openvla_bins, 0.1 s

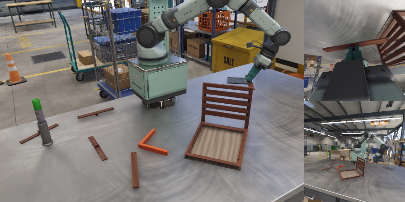R 466 -111 1240, -41 77 48, -21 43 -88, 7. Camera 656, -6 -89 -44

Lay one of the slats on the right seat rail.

121 120 113 128 139 133 12
